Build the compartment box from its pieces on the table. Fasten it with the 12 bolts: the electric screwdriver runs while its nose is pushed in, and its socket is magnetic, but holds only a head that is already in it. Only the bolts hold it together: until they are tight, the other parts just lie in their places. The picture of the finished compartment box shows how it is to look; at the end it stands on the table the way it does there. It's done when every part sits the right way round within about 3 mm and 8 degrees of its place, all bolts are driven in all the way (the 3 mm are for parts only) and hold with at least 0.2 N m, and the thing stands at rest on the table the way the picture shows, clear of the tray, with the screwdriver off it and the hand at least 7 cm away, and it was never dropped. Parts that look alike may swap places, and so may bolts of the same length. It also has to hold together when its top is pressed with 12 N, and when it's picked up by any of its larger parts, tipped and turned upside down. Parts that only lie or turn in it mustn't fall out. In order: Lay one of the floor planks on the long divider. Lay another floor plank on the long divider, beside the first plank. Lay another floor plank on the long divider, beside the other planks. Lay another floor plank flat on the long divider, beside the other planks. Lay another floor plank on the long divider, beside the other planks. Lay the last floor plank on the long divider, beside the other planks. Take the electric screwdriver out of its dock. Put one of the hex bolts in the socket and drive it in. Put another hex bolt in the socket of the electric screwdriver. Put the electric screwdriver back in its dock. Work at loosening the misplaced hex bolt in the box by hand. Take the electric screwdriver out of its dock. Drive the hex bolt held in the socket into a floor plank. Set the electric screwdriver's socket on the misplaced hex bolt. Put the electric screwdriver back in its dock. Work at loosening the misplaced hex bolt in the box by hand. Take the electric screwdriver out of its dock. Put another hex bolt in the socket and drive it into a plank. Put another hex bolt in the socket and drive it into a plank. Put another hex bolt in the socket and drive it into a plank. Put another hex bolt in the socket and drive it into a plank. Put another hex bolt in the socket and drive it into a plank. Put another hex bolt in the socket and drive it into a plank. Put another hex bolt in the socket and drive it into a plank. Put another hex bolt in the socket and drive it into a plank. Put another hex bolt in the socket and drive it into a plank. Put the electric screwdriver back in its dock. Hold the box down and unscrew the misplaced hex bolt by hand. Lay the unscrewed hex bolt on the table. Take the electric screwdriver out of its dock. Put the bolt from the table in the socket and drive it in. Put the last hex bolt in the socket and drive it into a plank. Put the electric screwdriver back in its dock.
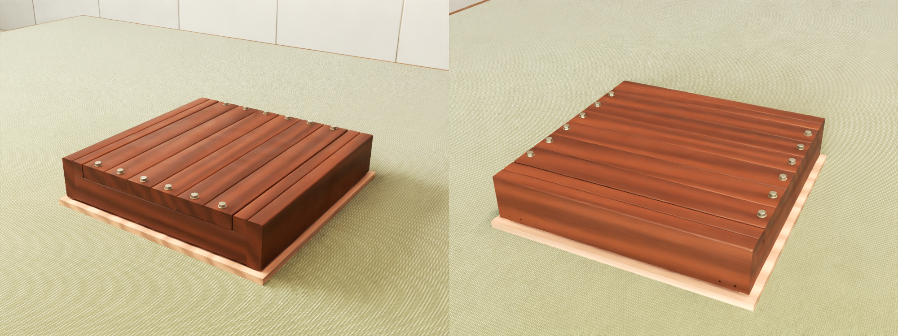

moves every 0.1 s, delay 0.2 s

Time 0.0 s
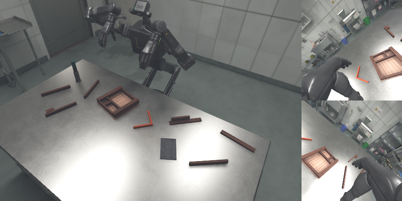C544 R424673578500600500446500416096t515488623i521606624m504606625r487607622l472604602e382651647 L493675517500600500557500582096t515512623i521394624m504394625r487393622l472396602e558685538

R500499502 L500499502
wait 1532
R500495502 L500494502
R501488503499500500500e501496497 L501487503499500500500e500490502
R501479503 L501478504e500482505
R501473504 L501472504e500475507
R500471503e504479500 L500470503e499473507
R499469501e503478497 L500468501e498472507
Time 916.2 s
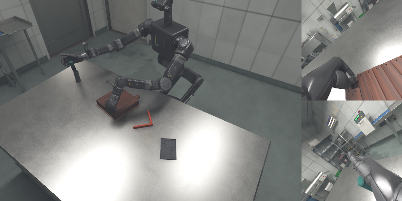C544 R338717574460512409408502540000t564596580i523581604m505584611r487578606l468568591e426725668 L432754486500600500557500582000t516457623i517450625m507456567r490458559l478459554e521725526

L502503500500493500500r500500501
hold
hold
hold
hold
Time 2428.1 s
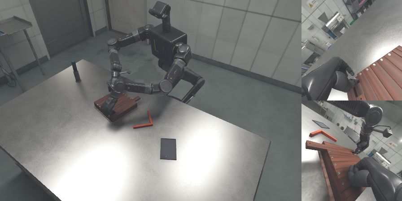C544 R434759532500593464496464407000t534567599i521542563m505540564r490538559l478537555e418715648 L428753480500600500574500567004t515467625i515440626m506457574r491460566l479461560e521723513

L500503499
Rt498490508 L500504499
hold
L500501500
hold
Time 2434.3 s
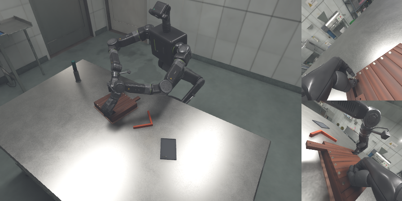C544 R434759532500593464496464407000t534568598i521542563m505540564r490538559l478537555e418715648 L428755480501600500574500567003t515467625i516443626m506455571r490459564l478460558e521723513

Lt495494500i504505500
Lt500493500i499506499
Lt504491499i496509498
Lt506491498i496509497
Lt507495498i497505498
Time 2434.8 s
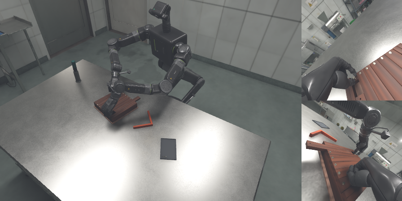C544 R434759532500593464496464407000t534568598i521542563m505540564r490538559l478537555e418715648 L428755479501600500574499568000t508462625i525447626m506455571r490459564l478460558e521723513

hold
Li498505498
hold
Lt506493498i498506497
Li497506497
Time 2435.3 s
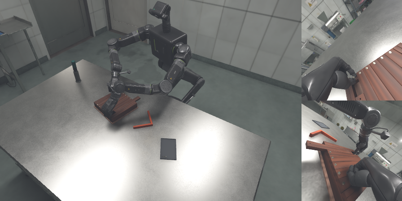C544 R434759532500593464496464407000t534568598i521542563m505540564r490538559l478537555e418715648 L428755479501600500574499567000t511462625i521448626m506455571r490459564l478460558e521723513

hold
Lt506492497
hold
L499498502t502503500i499498500
Rt499490508 Lt502506500i499495500
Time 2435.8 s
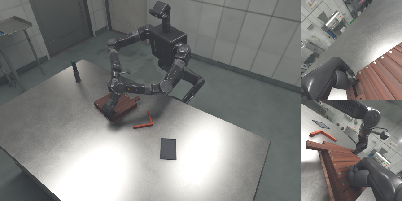C544 R434759532500593464496464407000t534568598i521542563m505540564r490538559l478537555e418715648 L429756479501600500574499568000t513461625i517447625m506455571r490459564l478460558e522723513

Lt501506500i500495500
Lt497503500i503498500
Lt493499500i507501500
Lt491496500i508504500
Rt498490509 Lt494494500i506505500
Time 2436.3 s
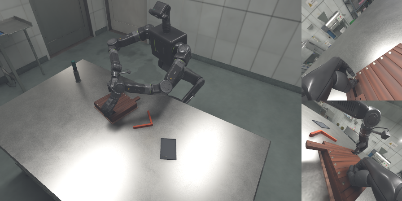C544 R433759532500593464496464407000t534568598i521542563m505540564r490538559l478537555e418715648 L428755480501600500574500567004t514467624i517442625m506455571r490459564l478460558e521723513

Lt499494500i502505500
Lt503492499i497507498
Lt505491498i495509497
Lt506495499i496506498
Li498505499
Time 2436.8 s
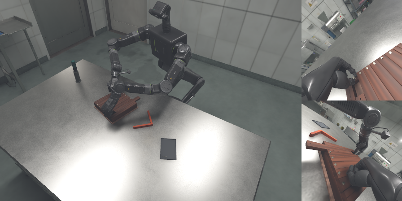C544 R433759532500593464496464407000t534568599i521542563m505540564r490538559l478537555e418715648 L428755479501600500574499568000t509462625i525447626m506455571r490459564l478460558e521723513

Lt506495499i498505498
hold
Lt506493498i498506497
Li498507497
Lt506493497
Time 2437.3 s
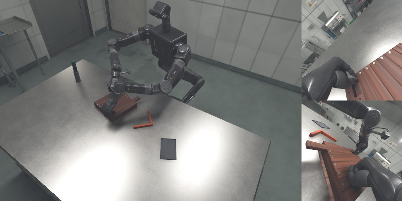C544 R433759532500593464496464407000t534568599i521542563m505540564r490538559l478537555e418715648 L428755480501600500574499567000t511462625i520448626m506455571r490459564l478460558e521723513

Lt506492497
Rt498489509
Lt503493498
Lt503498499i500502499
Lt503504500i499496500
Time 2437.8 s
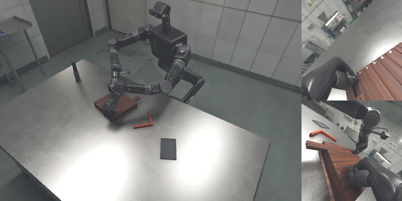C544 R433759532500593464496464407000t534568599i521542563m505540564r490538559l478537555e418715648 L429756479501600500574499568000t513462624i517447626m506455571r490459564l478460558e522723513

Lt503506500i499495500
Lt501504500
hold
hold
R499517502 Lt499500500
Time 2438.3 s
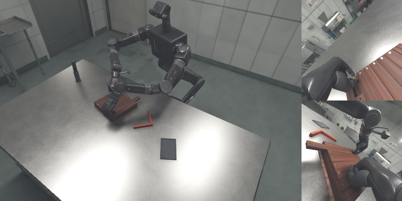C544 R434759532500593464496464407000t534568599i521542563m505540564r490538559l478537555e418715648 L428755480501600500574500567003t516467624i516443626m506455571r490459564l478460558e521723513

Lt500499500
Li500498500m500501503r500500502l500501501
Lt500499500i499498500
hold
Lt500501500i500498500r500501501l501500501
Li500498500
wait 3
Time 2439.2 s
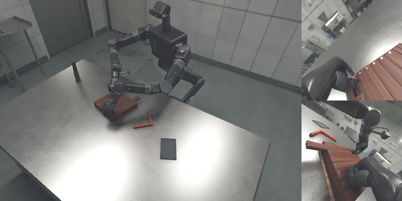C544 R434759532500593464496464407000t534568599i521542563m505540564r490538559l478537555e418715648 L428755480501600500574499567005t515468624i516439626m506456574r490460566l479461559e521723513

hold
hold
hold
hold
hold
hold
Rt497489509
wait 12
Rt498488509
hold
hold
hold
hold
Rt498489509
hold
hold
hold
hold
hold
hold
hold
hold
hold
hold
Lt500494500i500505500
hold
Lt500495500i501506500
Lt500500499i501506500
Li501506500
R499517503 Lt500494498i500504498r500500499
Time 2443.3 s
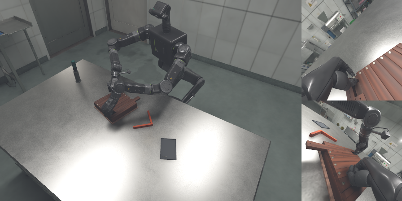C544 R434759532500593464496464407000t534567598i521542563m505540564r490538559l478537555e418715648 L428755480501600500574499567000t515464625i516444626m506456574r490460566l479461559e521723513

Lt501490498i501507497m500500497r500500497l500500498
Li501506497
Li501505497m500500497r500500497l500500497
Lm500500497r500500497
Lm500500497r500500497l500500498
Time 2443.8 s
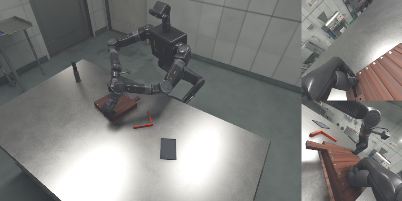C544 R434759532500593464496464407000t534568598i521542563m505540564r490538559l478537555e418715648 L428755479501600500574499567000t515463625i516447626m506456572r490460564l479460558e521723513

Lm500500497r500500497l500499498
Li501506498m500500497r500500497l500499498
Lm500500497r500499498l500499498
Lm500500497l500499498
Lr500499499
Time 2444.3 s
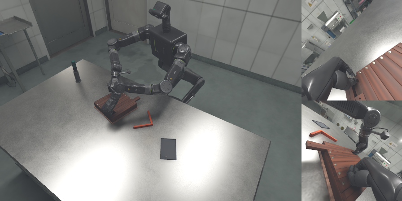C544 R434759532500593464496464407000t534568598i521542563m505540564r490538559l478537555e418715648 L429756480501600500574499567000t515462624i516446625m506456567r490460559l479459554e521723513

Lr500499499
hold
Lr499499499
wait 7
Lt501494498m500500501r500500501l500500501
Lt500502500i501498500m500500502r500500502
Lt499505500i500495500m500500503r500501502l500501502
Lt497503500i503496500r500501502
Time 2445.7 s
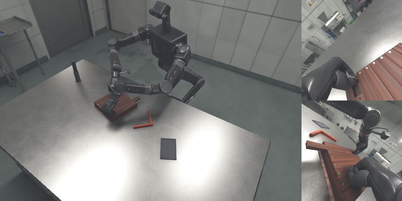C544 R434759532500593464496464407000t534568598i521542563m505540564r490538559l478537555e418715648 L428756480501600500574499567000t515462625i516446625m506456565r490458557l478458552e521723513

Rt499490509 Lt494500500i506499500m500500502r500500502l501500502
Lt492496500i508503500m500500502r500500502l501500502
Lt493495500i506505500m500500502
Rt498489509 Lt498494500i502505500r500500501
Lt502492499i497507499m500500501r500500501l500500501
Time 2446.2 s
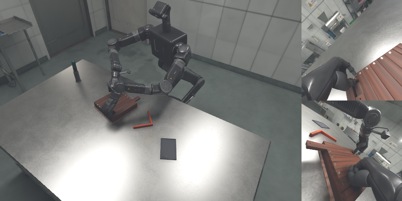C544 R433759532500593464496464407000t534568599i521542563m505540564r490538559l478537555e418715648 L428755480501600500574500567000t508464625i524444625m506456569r490459561l479459556e521723513

Lt505491498i495509497m500500501
Lt507494499i496506498r500500501
Lm500500501
hold
Lt506494498i498505498
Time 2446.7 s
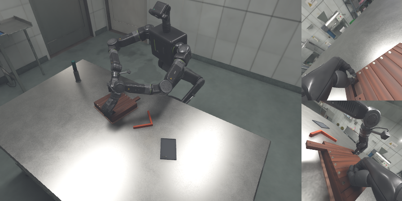C544 R433759532500593464496464407000t534568598i521542563m505540564r490538559l478537555e418715648 L428755480501600500574499567000t510460625i521448625m506456571r490459563l478459557e521723513

Ll500500501
Lt506493497i498506497
Li498507497
Lt506492497r500500501
Lm500500501
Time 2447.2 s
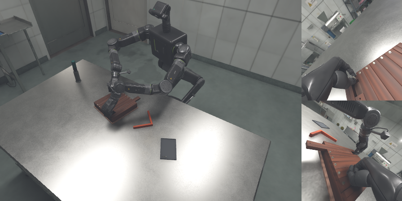C544 R433759532500593464496464407000t534568598i521542563m505540564r490538559l478537555e418715648 L428756479501600500574499567000t512461625i519447625m506456571r490459563l478459558e521723513

Lt503501500i499499500
Rt498488509 Lt503504500i499496500
Lt503505500i499495500
Lt500503500i500497500
Lt495501500i504499500
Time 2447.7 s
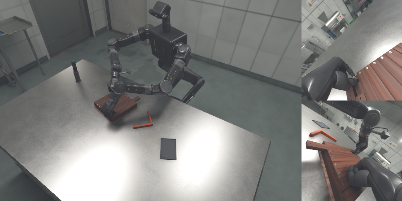C544 R433759532500593464496464407000t534568598i521542563m505540564r490538559l478537555e418715648 L428755479501600500574500567000t516464625i516444625m506456572r490459564l478459558e522723513

Lt491498500i508502500
Lt491495500i509504500
Lt495494500i505505500
Lt501493500i500506499
Lt504491499i496509498
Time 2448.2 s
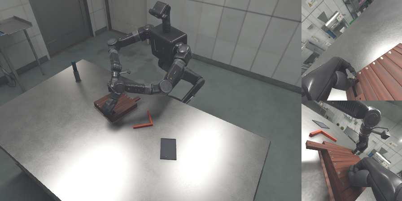C544 R433759532500593464496464407000t534568598i521542563m505540564r490538559l478537555e418715648 L428755480501600500574499567000t508464625i525444626m506456572r490459564l478459558e521723513

Lt506491498i496509497
Lt507495499i497505499
Li497504498
hold
Lt506494498i498506497
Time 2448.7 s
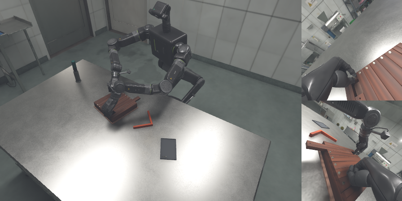C544 R433759532500593464496464407000t534568598i521542563m505540564r490538559l478537555e418715648 L428755480501600500574499567000t510460625i522448626m506456572r490459564l478459558e521723513

Lt506493497i498506497
Li498507497
hold
Lt506492497
hold
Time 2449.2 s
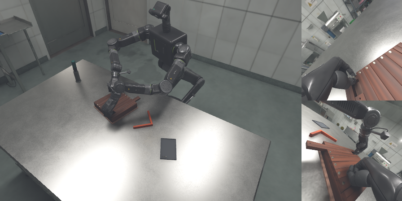C544 R433759532500593464496464407000t534568598i521542563m505540564r490538559l478537555e418715648 L429756479501600500574499568000t513461625i518447625m506456572r490459564l478459558e521723513

Rt497488510 Lt503495498i500506498
Lt502501499i499499499
Lt503505500i499495500
Lt503505500
Rt498488509 Lt501503500
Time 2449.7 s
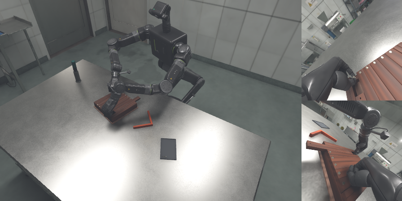C544 R434759532500593464496464407000t534568599i521542563m505540564r490538559l478537555e418715648 L429755479501600500574499567000t514463624i516445625m506456572r490459564l478459558e522723513

Lt499502500
Lt498501500i501499500
Lt501500500i500499500
Lt500499500m500500501
Li499499500m500500502r500500502l501501502
Ll501502502
Lt499501500i499498500m500501501l500501501
Li500498500r500501501
hold
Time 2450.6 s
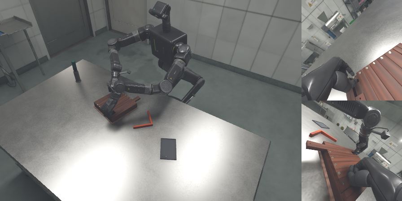C544 R434759532500593464496464407000t534568598i521542563m505540564r490538559l478537555e418715648 L428755480501600500574499567004t515467624i516440625m506456574r490459566l479461560e521723513

hold
hold
hold
hold
Rt499488510
hold
hold
hold
hold
hold
Rt498488509
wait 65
L499499500
hold
hold
hold
hold
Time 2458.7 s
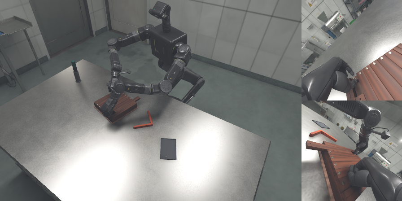C544 R433759532500593464496464407000t534568598i521542563m505540564r490538559l478537555e418715648 L428755479501600500574499567005t515468624i516439625m506457574r490460566l478461559e521723513

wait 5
Rt498487510
hold
hold
Lt500496500i500504500
Lt500495500
Li500504500
Lt500501500i500505500
Lt500501500
Li501505500
Lt500497499i500503499
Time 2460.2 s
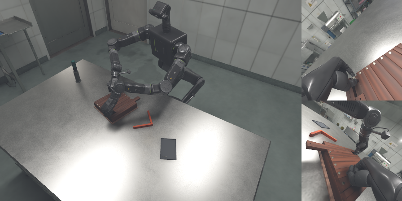C544 R433759532500593464496464407000t534568598i521542563m505540564r490538559l478537555e418715648 L428755480501600500574499567000t515465625i516444626m506457574r490460566l478461559e521723513

Lt501492498i501507497m500500498r500500498l501500498
Lt501492498m500500497r500500497
Lt501492498i501507497m500500497r500500497l501500497
Lm500500497r500500497
Rt498488510 Lm500500497r500500497l500500498
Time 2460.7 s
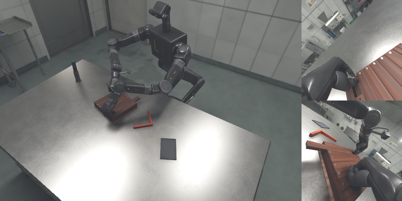C544 R434759532500593464496464407000t534568598i521542563m505540564r490538559l478537555e418715648 L428755479501600500574499567000t515464624i516446625m506457572r490460564l479461558e521723513

Li501507498m500500497r500500497l500500498
Lm500500497r500500497l500500498
Lm500500497l500499498
Lm500500497r500499498
Lm500499498l500499499
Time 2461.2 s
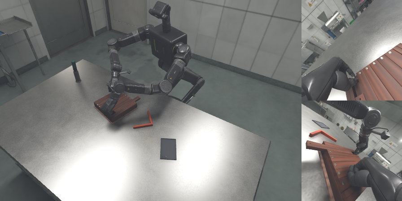C544 R434759532500593464496464407000t534568599i521542563m505540564r490538559l478537555e418715648 L428755480501600500574499567000t515463624i516446625m507457568r490460560l479461554e521723513

Lr500499499l500499499
Lm500499499r500499499
hold
Lr500499499
Rt498488509 Lr500499499
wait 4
Lm500500501r500500501
Lt500501500i500499500m500500502l500500501
Lt499505500i500495500m500500503r500501502l500501502
Lt497504500i503496500r500501502l500501502
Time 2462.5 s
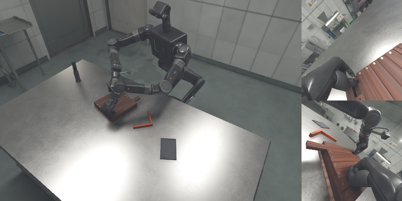C544 R433759532500593464496464407000t534568598i521542563m505540564r490538559l478537555e418715648 L428755479501600500574499567000t515464624i516446625m507455564r490458557l478459552e521723513

Lt494501500i506499500m500500502r500500502l501500502
Lt492497500i508503500m500500502r500500502l501500502
Lt493495500i507505500r500500502
Lt497494500i502505500
Lt502492499i498507499m500500501r500500501l500500501
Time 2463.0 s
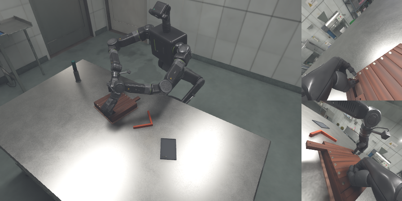C544 R433759532500593464496464407000t534568598i521542563m505540564r490538559l478537555e418715648 L428755480501600500574499567001t508466624i524444626m507455569r490459561l479460555e521723513

Lt504491498i495509497
Lt506494499i496506498m500500501r500500501l500500501
Lm500500501
Lt506495499
hold
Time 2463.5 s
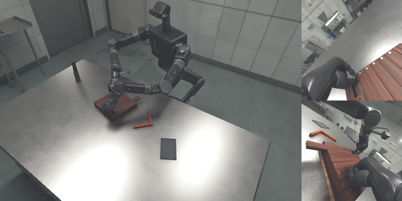C544 R433759532500593464496464407000t534568598i521542563m505540564r490538559l478537555e418715648 L428755480501600500574499567000t509461625i522449626m507455570r490459563l479460557e521723513

Lt505494498i498505498
Lt506494498
Lm500500501
Lr500500501
Li499506497l500500501
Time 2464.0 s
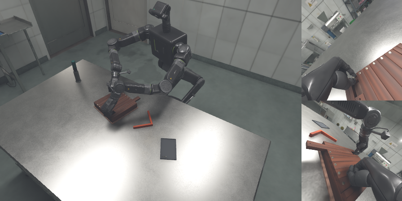C544 R433759532500593464496464407000t534568598i521542563m505540564r490538559l478537555e418715648 L428755479501600500574499567000t512462625i520448626m507455570r490459563l479460557e521723513

Lt501500500i499499500
Lt500503500i500497500
Lt499505500i502496500
Lt498503499
Lt496501500i503499500
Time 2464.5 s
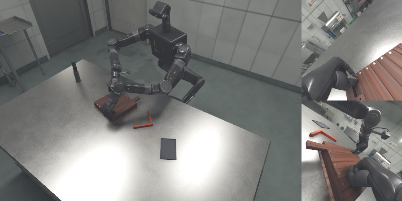C544 R433759532500593464496464407000t534568598i521542563m505540564r490538559l478537555e418715648 L428755479501600500574500567000t512464625i519445626m507455571r490459564l479460558e521723513

Lt495498500i505502500
Lt494496500i505503500
Lt497495499i503504499
Lt501493499i499506499
Lt504491498i496508498
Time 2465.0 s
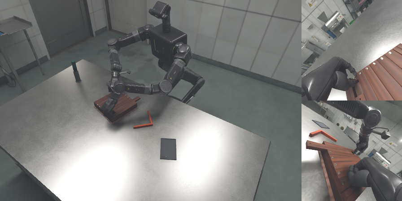C544 R433759532500593464496464407000t534568598i521542563m505540564r490538559l478537555e418715648 L428755480501600500574499567001t507466625i525445626m507455571r490459564l478460558e521723513

Lt505491499i495509498
Lt506495500i497505499
Lt506496499
Li499504498
hold
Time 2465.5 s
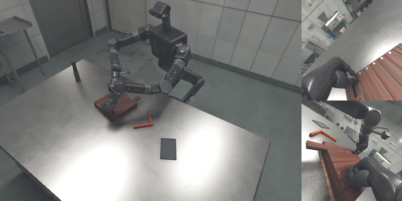C544 R433759532500593464496464407000t534568598i521542563m505540564r490538559l478537555e418715648 L428755480501600500574499568000t509461625i522449626m507455571r490459564l478460558e521723513

hold
Rt498488510 Li499503498
hold
Li499502499
Lt504493498
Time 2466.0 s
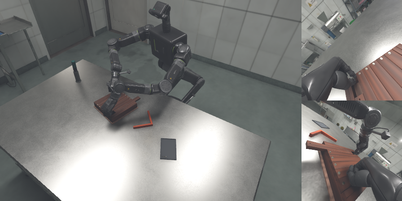C544 R433759532500593464496464407000t534568598i521542563m505540564r490538559l478537555e418715648 L428755480501600500574499567000t511463625i521452625m507455571r490459564l478460558e521723513

Lt497498499i501496501
Lt494501499i503493501
Li504493501
Lt496500499i503495500
Li503497500
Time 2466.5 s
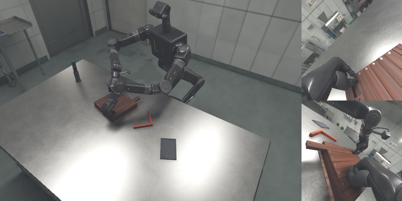C544 R434759532500593464496464407000t534568599i521542563m505540564r490538559l478537555e418715648 L428755480501600500574500567000t508464624i522450626m507455571r490459564l478460558e521723513

Rt498488509 Lt497499500
Li502499500
Lt499497500i500501500
Lt502494499i497505499
Lt505491498i496508498
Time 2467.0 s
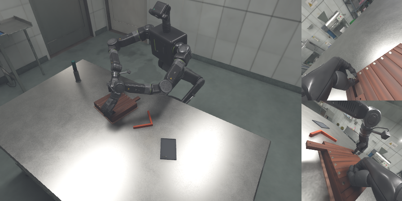C544 R434759532500593464496464407000t534568598i521542563m505540564r490538559l478537555e418715648 L428755479501600500574499568000t508463625i525448625m507455571r490459564l478460558e521723513

Lt506494499i496506498
Li498504499
hold
hold
hold
